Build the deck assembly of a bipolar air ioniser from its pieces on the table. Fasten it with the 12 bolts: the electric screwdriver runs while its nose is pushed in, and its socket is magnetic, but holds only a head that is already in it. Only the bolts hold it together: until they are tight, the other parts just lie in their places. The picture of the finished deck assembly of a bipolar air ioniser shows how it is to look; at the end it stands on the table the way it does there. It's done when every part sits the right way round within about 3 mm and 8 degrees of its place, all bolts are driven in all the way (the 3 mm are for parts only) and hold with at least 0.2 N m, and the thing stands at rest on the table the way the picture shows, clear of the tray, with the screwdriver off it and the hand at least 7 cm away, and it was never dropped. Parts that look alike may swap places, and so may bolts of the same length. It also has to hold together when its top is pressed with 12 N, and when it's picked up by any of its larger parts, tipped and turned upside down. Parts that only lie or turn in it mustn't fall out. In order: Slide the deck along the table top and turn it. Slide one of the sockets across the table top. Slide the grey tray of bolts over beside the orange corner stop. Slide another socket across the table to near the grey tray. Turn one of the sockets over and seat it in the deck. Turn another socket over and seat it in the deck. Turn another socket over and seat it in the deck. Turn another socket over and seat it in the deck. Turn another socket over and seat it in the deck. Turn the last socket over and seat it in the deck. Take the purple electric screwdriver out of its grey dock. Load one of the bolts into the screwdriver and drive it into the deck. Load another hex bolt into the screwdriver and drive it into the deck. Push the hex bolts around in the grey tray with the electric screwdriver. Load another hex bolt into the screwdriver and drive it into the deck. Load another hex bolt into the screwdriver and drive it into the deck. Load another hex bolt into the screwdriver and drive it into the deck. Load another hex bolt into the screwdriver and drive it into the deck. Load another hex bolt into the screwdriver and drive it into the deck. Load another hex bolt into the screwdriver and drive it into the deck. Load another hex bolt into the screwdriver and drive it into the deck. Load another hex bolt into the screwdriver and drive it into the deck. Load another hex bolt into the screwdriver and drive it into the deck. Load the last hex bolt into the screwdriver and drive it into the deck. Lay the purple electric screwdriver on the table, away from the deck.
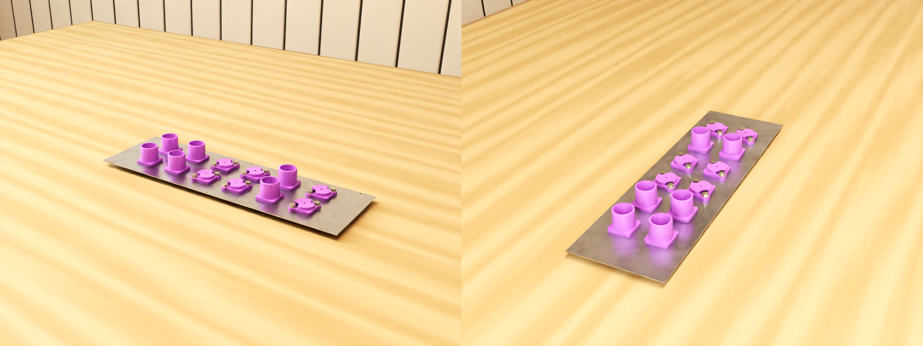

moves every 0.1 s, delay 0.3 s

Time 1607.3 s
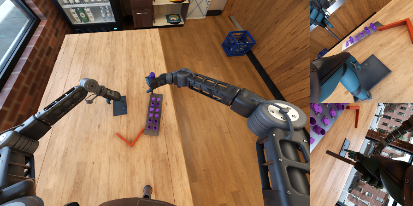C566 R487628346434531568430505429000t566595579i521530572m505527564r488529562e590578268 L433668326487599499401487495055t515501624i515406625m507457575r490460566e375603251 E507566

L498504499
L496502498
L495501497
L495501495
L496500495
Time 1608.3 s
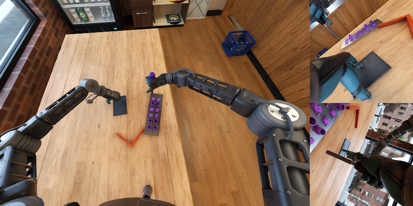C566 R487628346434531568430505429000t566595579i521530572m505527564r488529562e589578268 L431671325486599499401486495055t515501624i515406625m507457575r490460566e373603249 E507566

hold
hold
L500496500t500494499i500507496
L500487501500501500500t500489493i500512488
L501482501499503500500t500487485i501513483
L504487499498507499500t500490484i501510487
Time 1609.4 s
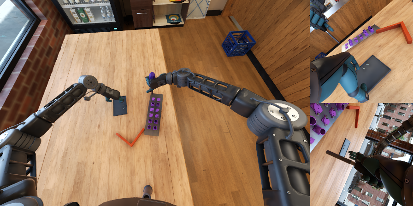C566 R489630352433531568430505429000t566595579i521530572m505527564r488529562e592580274 L435667330488599499401488507025t516482607i517427608m507457575r490460566e377604258 E507566

L510501497498514498500t501496500i501503500
L511502497497516498500t500498500
L513505497496519498500t500499498i501508497m500500498r500499498
L515508497496521497500t501492495i502513494m500500497r500500497
L516510496496522497500t501488493i502513492m500500497r500500497
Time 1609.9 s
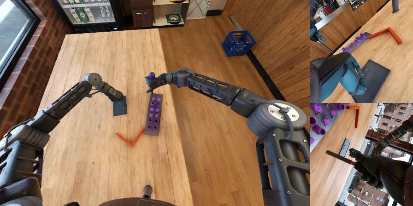C566 R487628346434531568430505429000t566595579i521530572m505527564r488529562e590578268 L438665322492600497405493531007t518470607i518439608m507457575r490460566e381605257 E507566

L515511496496521497500t500502502i499494503m500500502r500500502
L514512496497519497500t499503503e521503516
L511509497498515498500t499504503r500500502
L505504499499508499500i499497501
L502501500t500500501
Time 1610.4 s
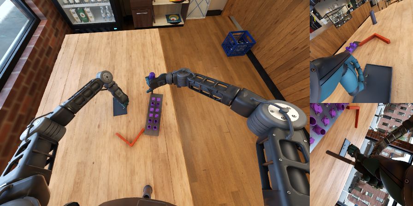C566 R487628346434531568430505429000t566595579i521530572m505527564r488529562e590578268 L446670320496600492424502565000t518465604i520446606m507457573r490460565e393608266 E507566

R500500500
hold
hold
hold
hold
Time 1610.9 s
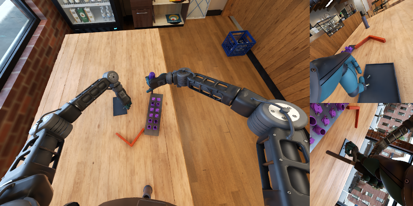C566 R487627346434531568430505429000t566595579i521530572m505527564r488529562e590578268 L448672319496600492431503573003t517466607i518440608m507457575r490460566e396608268 E507566

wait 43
L498501499500499500500
L496502498500497500500
L496503497500496500500
L496503497500496500500
L497503497500496500500
L497503497500497500500
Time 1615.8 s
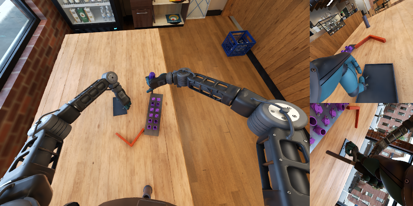C566 R487627346434531568430505429000t566595579i521530572m505527564r488529562e590578268 L447673318496600491429503570003t517466607i518440608m507457575r490460566e394608266 E507566

L497504497500497500500
L497504498500497500500
L498505500
L500505501
L501504500
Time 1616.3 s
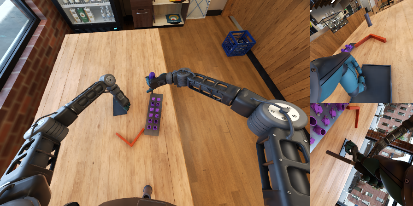C566 R487627346434531568430505429000t566595579i521530572m505527564r488529562e590578268 L445675317497600491424503565003t517466607i518440608m507457575r490460566e391609264 E507566

L500503500
hold
L500501500
L500500500
hold
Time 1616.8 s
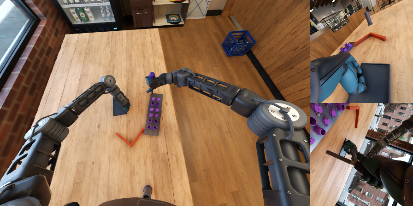C566 R487627346434531568430505429000t566595579i521530572m505527564r488529562e590578268 L445676317497600491424503565003t517466607i518440608m507457575r490460566e392609264 E507566

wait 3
Li499499500
hold
L500501501
L500502501t500495500i500504501
hold
L500502500i500505501
Li501505500
Li501506500
Lt500497500i501505499
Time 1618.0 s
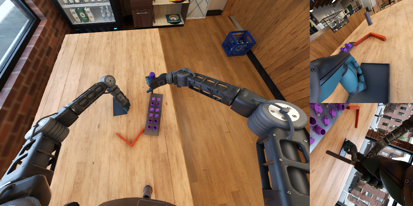C566 R487627346434531568430505429000t566595579i521530572m505527564r488529562e590578268 L445676317497600491424504565000t517462607i518443608m507457575r490460566e392610264 E507566

L498503500t500496500
Lt500499499
Lt501498497i501504497m500500498r500500499
Lt501495496i501506496m500500497r500500497
Lm500500497
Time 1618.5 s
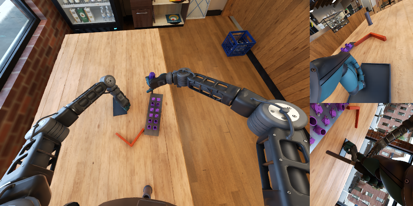C566 R487627346434531568430505429000t566595579i521530572m505527564r488529562e590578268 L445676317497600491424504565000t517460607i519447609m507457575r490460566e392610264 E507566

Lm500500497r500500497
L500502500t500496498i500504499m500500497r500500497
Lm500500497r500500497
Lm500500497r500499497
Li501503498m500500497
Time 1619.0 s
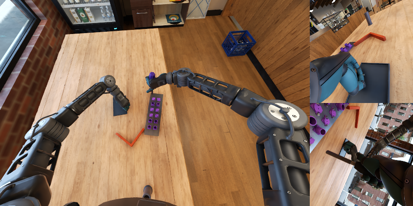C566 R487627346434531568430505429000t566595579i521530572m505527564r488529562e590578268 L445676317497600491424504565000t518461606i519448607m507456570r490460562e392610264 E507566

Lr500499499
hold
hold
hold
hold
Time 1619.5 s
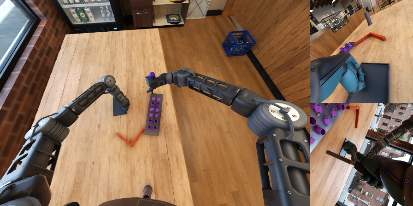C566 R487627346434531568430505429000t566595579i521530572m505527564r488529562e590578268 L445676317497600491424504565000t518461606i520448608m507456566r490459559e392610264 E507566

Li500503499
L500497499499499500500
L500485500498497501500
L499477501497493501500i501504498
L498481502494486502500t501495497m500499500
L497489501491481503500i501505497m500499499r500499499
